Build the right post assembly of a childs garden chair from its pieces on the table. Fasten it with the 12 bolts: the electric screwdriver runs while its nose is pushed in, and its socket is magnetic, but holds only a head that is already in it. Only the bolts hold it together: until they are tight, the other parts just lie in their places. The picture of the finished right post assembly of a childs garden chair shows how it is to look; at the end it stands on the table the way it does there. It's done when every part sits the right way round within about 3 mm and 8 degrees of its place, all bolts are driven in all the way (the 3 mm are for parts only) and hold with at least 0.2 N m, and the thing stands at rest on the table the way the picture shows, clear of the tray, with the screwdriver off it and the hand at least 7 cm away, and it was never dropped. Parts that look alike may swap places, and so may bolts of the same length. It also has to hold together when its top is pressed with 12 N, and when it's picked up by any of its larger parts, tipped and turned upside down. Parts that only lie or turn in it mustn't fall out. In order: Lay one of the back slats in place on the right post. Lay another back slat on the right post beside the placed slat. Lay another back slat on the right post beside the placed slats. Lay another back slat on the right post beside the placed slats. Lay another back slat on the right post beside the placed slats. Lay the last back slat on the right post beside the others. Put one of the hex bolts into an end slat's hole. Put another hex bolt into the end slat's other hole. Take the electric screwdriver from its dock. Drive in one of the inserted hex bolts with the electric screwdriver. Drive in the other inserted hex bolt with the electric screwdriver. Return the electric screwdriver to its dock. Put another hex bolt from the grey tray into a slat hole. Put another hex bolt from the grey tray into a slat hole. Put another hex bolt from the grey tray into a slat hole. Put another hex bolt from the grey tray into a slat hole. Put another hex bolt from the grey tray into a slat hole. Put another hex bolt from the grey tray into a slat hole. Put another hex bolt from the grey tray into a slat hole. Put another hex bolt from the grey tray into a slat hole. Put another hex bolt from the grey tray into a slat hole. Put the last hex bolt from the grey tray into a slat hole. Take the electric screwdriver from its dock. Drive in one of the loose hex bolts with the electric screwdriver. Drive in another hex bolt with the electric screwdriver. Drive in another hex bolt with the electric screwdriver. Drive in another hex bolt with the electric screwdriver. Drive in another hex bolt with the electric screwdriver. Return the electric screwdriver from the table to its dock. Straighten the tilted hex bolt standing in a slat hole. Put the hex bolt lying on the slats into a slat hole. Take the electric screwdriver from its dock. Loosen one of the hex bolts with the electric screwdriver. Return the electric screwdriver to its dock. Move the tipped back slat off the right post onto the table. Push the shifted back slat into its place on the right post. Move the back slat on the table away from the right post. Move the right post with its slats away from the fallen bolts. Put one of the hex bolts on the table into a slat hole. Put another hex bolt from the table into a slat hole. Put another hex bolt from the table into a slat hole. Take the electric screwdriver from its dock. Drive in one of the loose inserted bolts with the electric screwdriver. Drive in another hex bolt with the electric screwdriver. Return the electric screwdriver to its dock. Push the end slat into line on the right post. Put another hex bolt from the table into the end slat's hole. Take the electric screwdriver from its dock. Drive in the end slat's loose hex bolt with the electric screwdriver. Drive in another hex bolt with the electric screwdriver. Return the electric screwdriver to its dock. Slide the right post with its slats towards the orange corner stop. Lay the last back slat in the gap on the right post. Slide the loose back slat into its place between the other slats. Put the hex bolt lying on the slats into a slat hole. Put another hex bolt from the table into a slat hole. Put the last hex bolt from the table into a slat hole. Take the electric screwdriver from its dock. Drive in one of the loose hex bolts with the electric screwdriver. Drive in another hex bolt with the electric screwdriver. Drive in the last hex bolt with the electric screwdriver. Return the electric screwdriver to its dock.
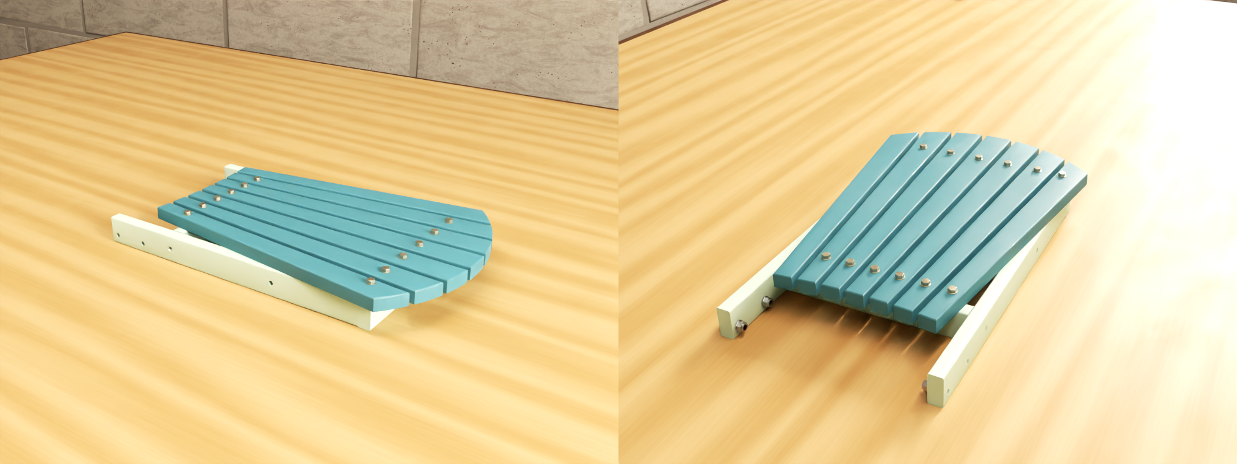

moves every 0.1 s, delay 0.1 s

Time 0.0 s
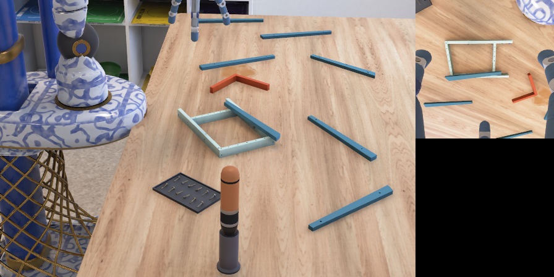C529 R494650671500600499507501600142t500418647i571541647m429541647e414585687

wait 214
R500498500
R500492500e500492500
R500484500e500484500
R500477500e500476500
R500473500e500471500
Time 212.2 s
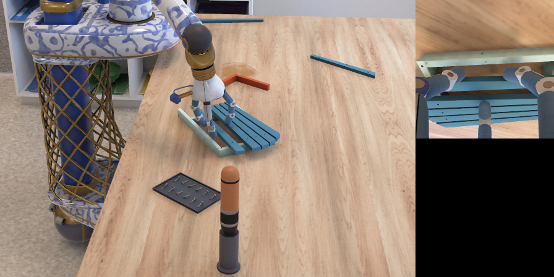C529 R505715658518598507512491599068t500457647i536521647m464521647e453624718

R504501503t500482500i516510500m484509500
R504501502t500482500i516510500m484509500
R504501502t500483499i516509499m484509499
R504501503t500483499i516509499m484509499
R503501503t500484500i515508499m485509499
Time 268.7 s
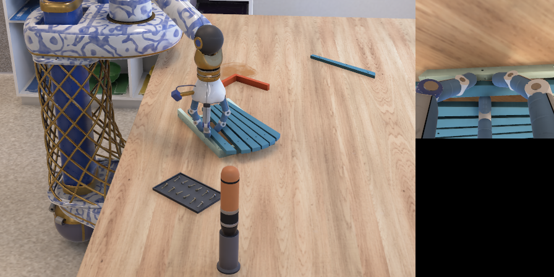C529 R501717656500600500512500599028t500479646i518510646m480512646e454628717

R498494499503500490500i501501500m499500500
R495494497504503487500t500499500i501501500
R494495496505505488500t500496500i503503501m497501500
R497496498503504492500t500490500i509505501m492504500
R500499500t500486500i513508501m488507500
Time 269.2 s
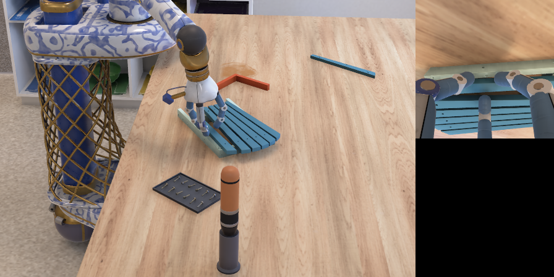C529 R500715655516598506515492598034t500475646i521512646m478513646e446629715

R502500502t500483500i516509500m485509500
R503500503t500483500i516510500m484509500
R504500503t500482500i516510500m484509500
R504501503t500482500i516510500m484509500
R504501502t500482500i516509500m484509500
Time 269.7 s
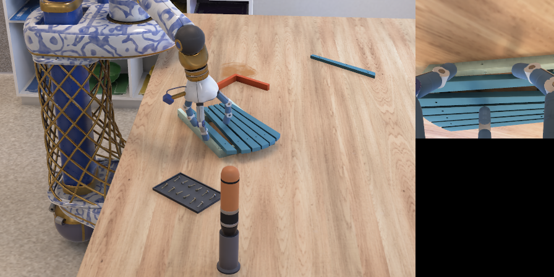C529 R502715657518598506516491598092t500445646i546527647m454527647e445628715

R504501502t500484500i516509499m484510499
R504501502t500483500i516509499m484509499
R504501502t500487501i515508500m485509500
R504500502
R504500503t500495500
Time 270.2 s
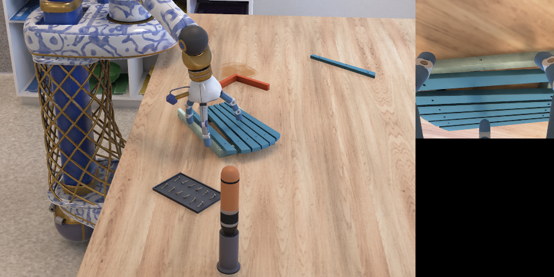C529 R503716658518598506516491598142t500422647i569540647m431540647e446628715

R504500503t500495499
R503500503t500498499
R503499503
R503499502
R503499502
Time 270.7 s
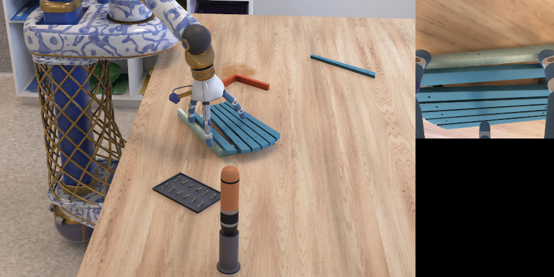C529 R505715659518598506516491598142t500418646i571541647m429541647e447627716

hold
R502499501
R504500501
R506500502
R507500502
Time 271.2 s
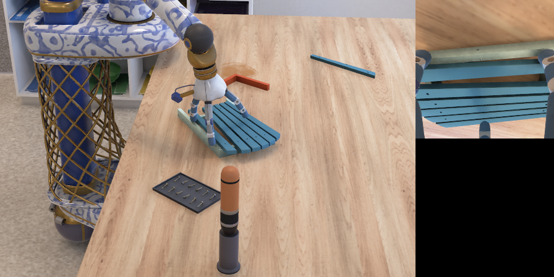C529 R507715660518598506516491598142t500418646i571541647m429541647e448627716

R507499502
R507500502
R507500503
R506500503
R504500502
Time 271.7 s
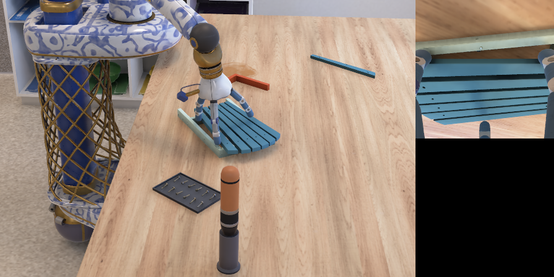C529 R510715661518598506516491598142t500418646i571541647m429541647e449627716

R502500500
R501500500
hold
hold
hold
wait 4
